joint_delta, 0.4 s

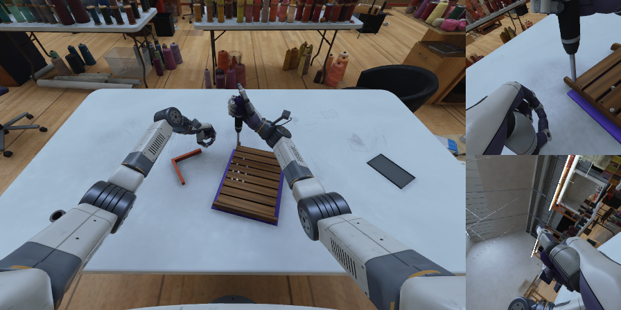R joints 44 -2 -13 41 127 -59 -21, 693 28 251, -19 94 30, 97 13 22, 0, tips 65 97 78, 21 42 82, 5 40 79, -12 38 74, -29 45 71. L joints 48 12 -30 53 58 -62 -14, 692 93 54, -17 -30 -94, -87 50 0, 0, tips 18 -41 106, 20 -52 107, 7 -45 62, -10 -43 56, -22 -42 51. Torso joints 700. Base. Head 0 49. Camera 128 0 648, 65 0 -76, 0 -100 0

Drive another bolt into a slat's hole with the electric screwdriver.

R500500496491505498490500t499499502i500499496m500501495r500502495l500500498 L501499500497500501498500t501495497i500505498m500500500r500500500l500500500 B500500500 E501500
